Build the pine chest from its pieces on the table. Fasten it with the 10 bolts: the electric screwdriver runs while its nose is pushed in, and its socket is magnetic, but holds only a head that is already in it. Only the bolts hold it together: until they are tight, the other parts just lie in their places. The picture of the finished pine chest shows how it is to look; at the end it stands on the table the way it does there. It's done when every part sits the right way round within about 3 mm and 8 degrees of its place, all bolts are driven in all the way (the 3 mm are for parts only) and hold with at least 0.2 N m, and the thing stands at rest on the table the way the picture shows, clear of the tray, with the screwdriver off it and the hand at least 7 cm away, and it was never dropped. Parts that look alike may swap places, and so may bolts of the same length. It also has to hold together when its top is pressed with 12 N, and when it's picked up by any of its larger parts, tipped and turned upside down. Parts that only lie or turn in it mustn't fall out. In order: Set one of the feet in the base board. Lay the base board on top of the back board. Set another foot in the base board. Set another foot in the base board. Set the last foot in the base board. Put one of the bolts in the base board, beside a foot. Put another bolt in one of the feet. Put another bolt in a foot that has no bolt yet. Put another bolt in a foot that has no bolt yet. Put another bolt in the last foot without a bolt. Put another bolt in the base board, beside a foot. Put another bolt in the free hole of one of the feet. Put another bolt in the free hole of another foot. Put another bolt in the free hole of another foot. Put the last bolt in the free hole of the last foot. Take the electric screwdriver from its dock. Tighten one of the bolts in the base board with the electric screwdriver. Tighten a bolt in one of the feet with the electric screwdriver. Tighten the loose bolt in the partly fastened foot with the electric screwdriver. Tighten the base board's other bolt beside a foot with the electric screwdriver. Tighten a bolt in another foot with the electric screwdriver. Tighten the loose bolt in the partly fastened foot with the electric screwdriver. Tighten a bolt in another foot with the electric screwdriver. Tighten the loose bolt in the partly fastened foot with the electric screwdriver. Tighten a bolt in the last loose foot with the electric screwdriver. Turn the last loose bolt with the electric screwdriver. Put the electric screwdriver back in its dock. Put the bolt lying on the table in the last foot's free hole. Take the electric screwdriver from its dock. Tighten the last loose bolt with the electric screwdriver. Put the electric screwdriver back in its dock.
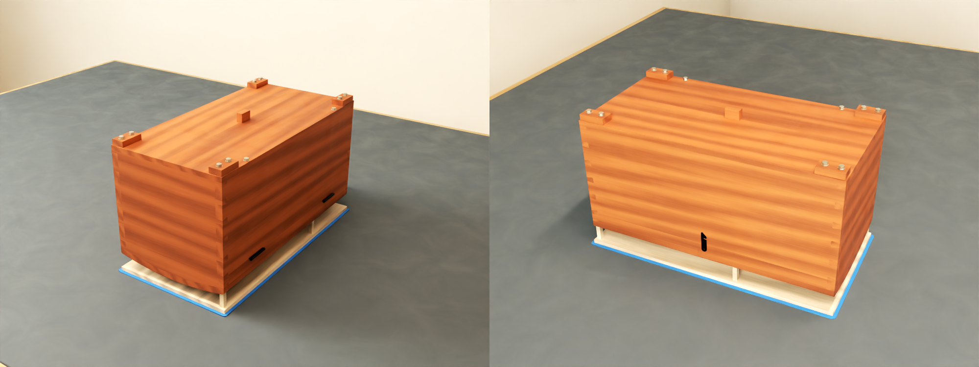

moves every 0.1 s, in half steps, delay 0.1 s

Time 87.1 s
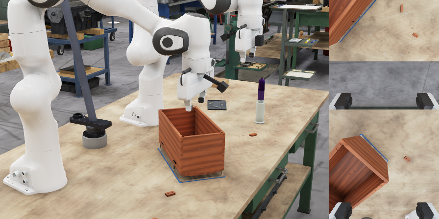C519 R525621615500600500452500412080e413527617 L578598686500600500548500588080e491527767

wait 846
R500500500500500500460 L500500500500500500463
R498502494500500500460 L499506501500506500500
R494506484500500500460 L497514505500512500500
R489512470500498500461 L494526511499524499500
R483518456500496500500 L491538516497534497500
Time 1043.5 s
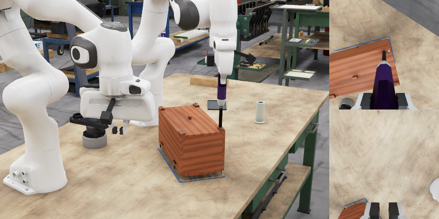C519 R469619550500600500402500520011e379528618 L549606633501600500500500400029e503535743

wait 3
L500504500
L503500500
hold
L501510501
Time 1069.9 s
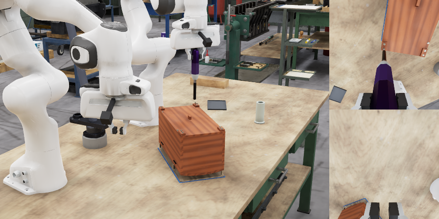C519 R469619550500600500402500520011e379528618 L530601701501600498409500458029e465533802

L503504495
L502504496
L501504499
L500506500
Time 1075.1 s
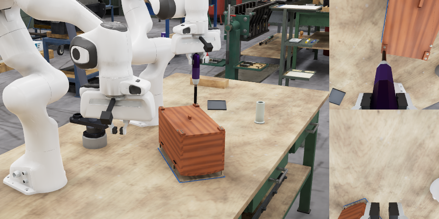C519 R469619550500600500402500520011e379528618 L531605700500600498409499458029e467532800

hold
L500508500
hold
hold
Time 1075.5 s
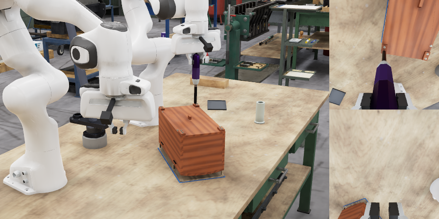C519 R469619550500600500402500520011e379528618 L531605700500600498409500458029e467532800

hold
L500508500
hold
L500508500
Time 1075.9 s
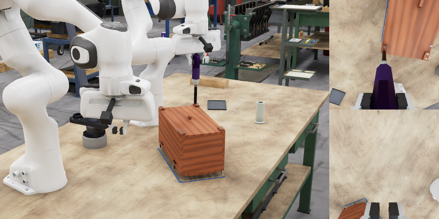C519 R469619550500600500402500520011e379528618 L531606700500600498409500458029e467532800

hold
L500508500
hold
hold
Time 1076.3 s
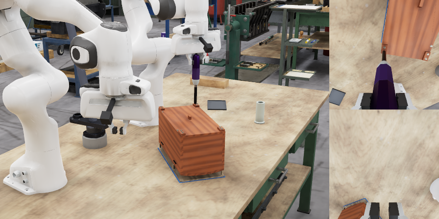C519 R469619550500600500402500520011e379528618 L531606700500600498409500458029e467532800

hold
hold
hold
hold
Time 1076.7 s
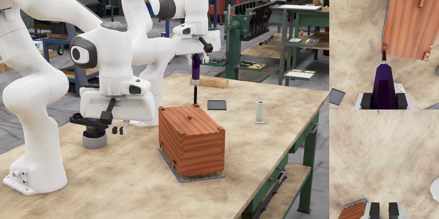C519 R469619550500600500402500520011e379528618 L531606700500600498409500458029e467532800

hold
hold
hold
hold
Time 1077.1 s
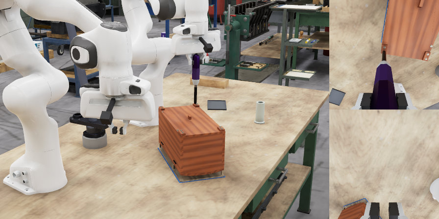C519 R469619550500600500402500520011e379528618 L531606700500600498409500458029e467532800

hold
hold
hold
hold
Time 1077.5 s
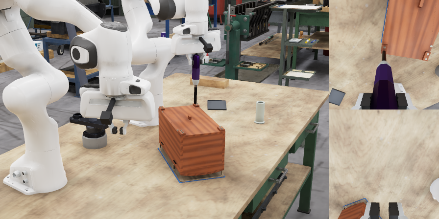C519 R469619550500600500402500520011e379528618 L531606700500600498409500458029e467532800

L500502500
L499498501
L499502501
L500512500
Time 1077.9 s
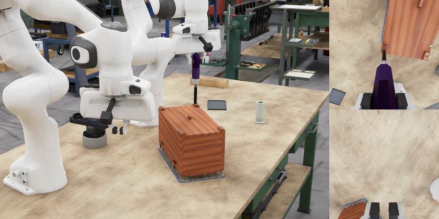C519 R469619550500600500402500520011e379528618 L531605700501600498409500458029e466532801

hold
hold
L500504500
L500500500
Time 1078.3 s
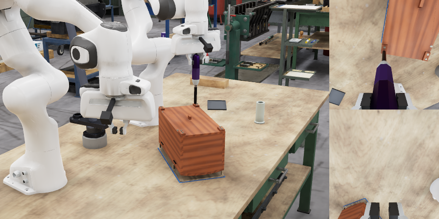C519 R469619550500600500402500520011e379528618 L531606700501600498409500458029e467532800

L500494500
L500486500
L500480494
L502474490e498496489
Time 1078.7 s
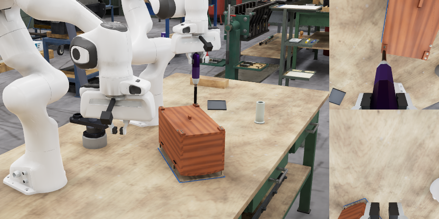C519 R469619550500600500402500520011e379528618 L531603699501600498409500458029e467532801

L502482487
L503490489
hold
L501496499500500500500
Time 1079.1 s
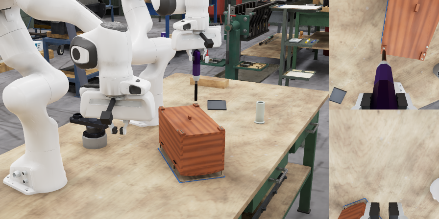C519 R469619550500600500402500520011e379528618 L531601697500600498409500458029e467531799

hold
hold
L500498500
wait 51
L501500499
L503502495
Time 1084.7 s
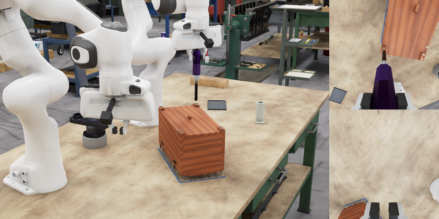C519 R469619550500600500402500520011e379528618 L531601697501600498409500458029e467531799

L505502493
L503504492
L503504495
L502506496
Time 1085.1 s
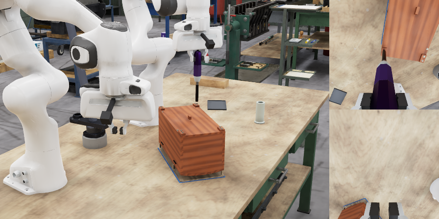C519 R469619550500600500402500520011e379528618 L532602696500600498409500458029e468530797

L501504499
L500504500
L500504500
hold
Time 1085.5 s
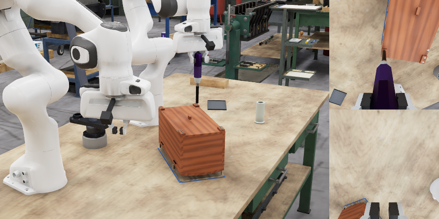C519 R469619550500600500402500520011e379528618 L532603696500600498409500458029e468530796

hold
L500502500
hold
hold
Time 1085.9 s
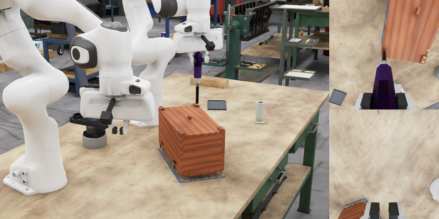C519 R469619550500600500402500520011e379528618 L532603695500600498409500458029e468530796

hold
hold
hold
hold
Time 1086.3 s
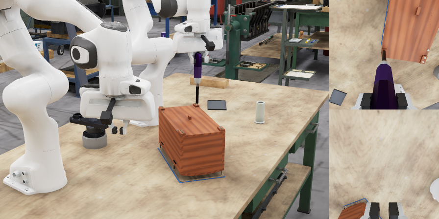C519 R469619550500600500402500520011e379528618 L532603695500600498409500458029e468530796

hold
hold
hold
L501502499
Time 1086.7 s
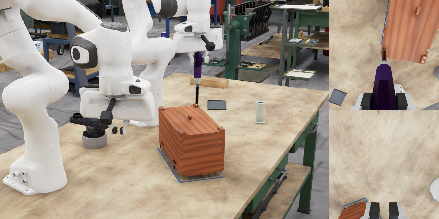C519 R469619550500600500402500520011e379528618 L532603696500600498409500458029e468530796

hold
hold
L500502503
hold
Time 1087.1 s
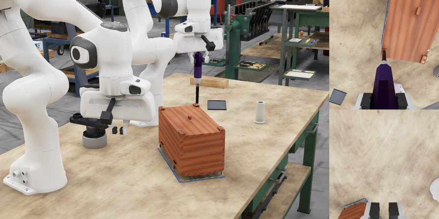C519 R469619550500600500402500520011e379528618 L532603695500600498409499458029e469530796

L497502503
L497502500
L497502497
L502502496
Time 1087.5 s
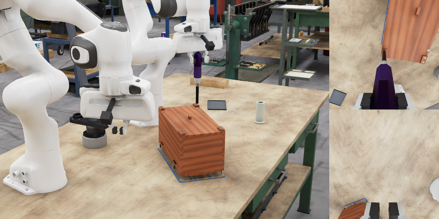C519 R469619550500600500402500520011e379528618 L532603696501600498409500458029e468530797

hold
L501502501
hold
L499504501
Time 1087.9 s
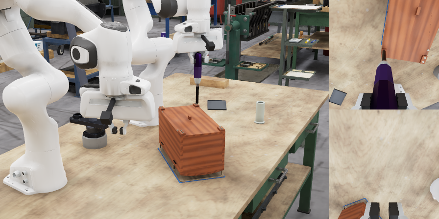C519 R469619550500600500402500520011e379528618 L532603696500600498409500458029e468530796

L497504500
L497506500
L497506500
L499508499
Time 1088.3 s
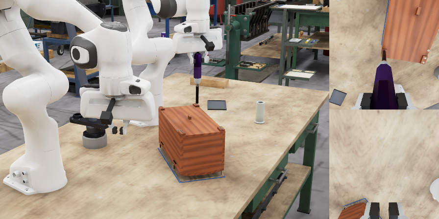C519 R469619550500600500402500520011e379528618 L532604696501600498409500458029e468530797

L499510499
L500510500
L499508501
L499508501
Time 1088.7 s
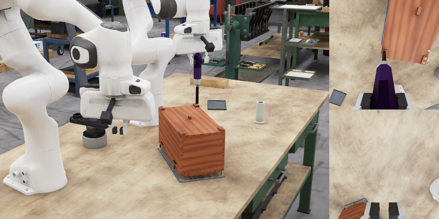C519 R469619550500600500402500520011e379528618 L532604695501600498409500458029e468530796

hold
hold
L497508500
hold
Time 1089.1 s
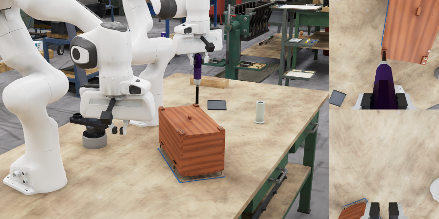C519 R469619550500600500402500520011e379528618 L532605695501600498409500458028e468530797

L499508501
hold
hold
L499510501
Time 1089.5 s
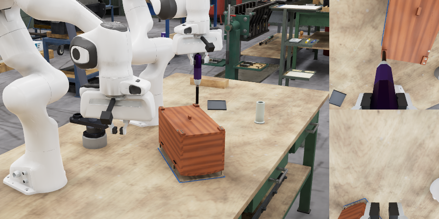C519 R469619550500600500402500520011e379528618 L532605695501600498409500458028e468530797

hold
hold
hold
hold
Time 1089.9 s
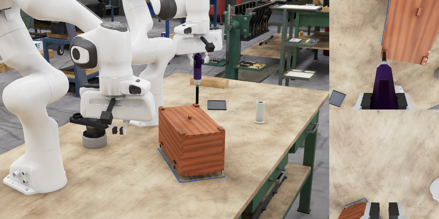C519 R469619550500600500402500520011e379528618 L532605695501600498409500458028e468530797

L499510501
hold
hold
hold
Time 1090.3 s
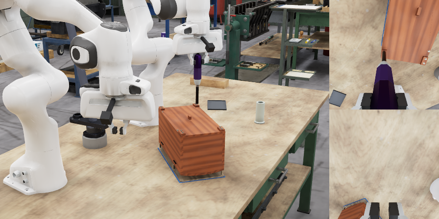C519 R469619550500600500402500520011e379528618 L532605695501600498409500458028e468530797

L497512500
hold
hold
hold
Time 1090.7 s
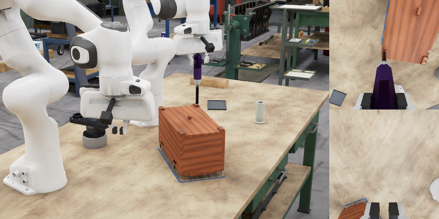C519 R469619550500600500402500520011e379528618 L532605695501600498409501458028e469530796

hold
hold
L499514501
hold
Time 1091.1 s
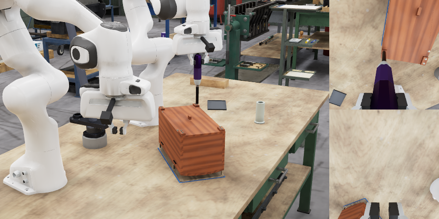C519 R469619550500600500402500520011e379528618 L532605695501600498409500458028e469530796

hold
L497516503
hold
hold
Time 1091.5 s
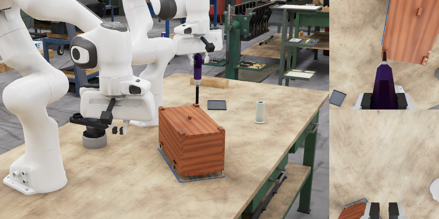C519 R469619550500600500402500520011e379528618 L532605695502600498409501458028e468530797

hold
L499516501
hold
L499518501
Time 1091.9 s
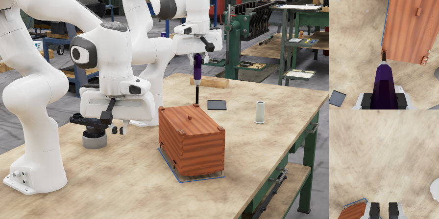C519 R469619550500600500402500520011e379528618 L532605695501600498409500458028e468530796

L497516503
L500498500500500500500
hold
hold
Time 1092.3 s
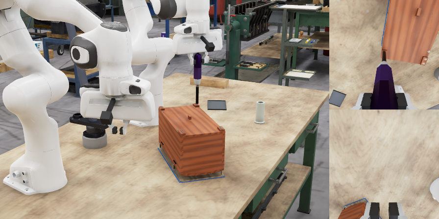C519 R469619550500600500402500520011e379528618 L532604695501600498409500458028e468530797

L500506500
hold
hold
hold
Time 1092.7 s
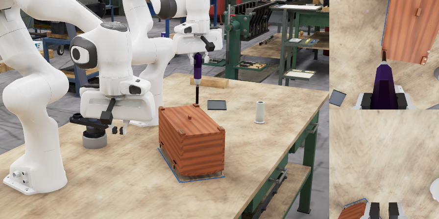C519 R469619550500600500402500520011e379528618 L532604695501600498409500458028e468530797

hold
hold
hold
L500502500
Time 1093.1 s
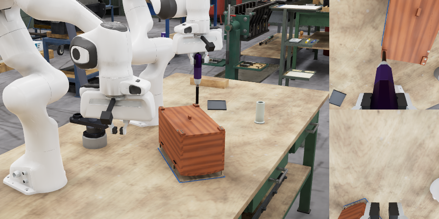C519 R469619550500600500402500520011e379528618 L532604695501600498409500458028e468530797

L500500500
L500496500
L500492500
L500488503
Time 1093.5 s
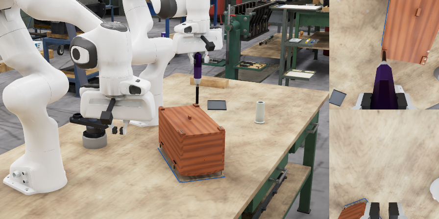C519 R469619550500600500402500520011e379528618 L532604695501600498409500458028e468530797

L497482505
L498484507
L497492508
L498498507
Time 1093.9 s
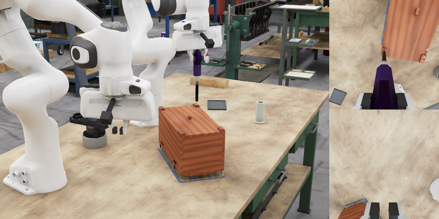C519 R469619550500600500402500520011e379528618 L532601697501600498409500458028e467531798

hold
L500498500
hold
hold
hold
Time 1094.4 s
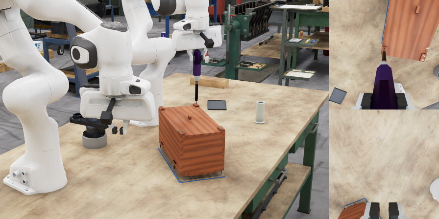C519 R469619550500600500402500520011e379528618 L532601697501600498409500458028e467531799

hold
hold
hold
hold
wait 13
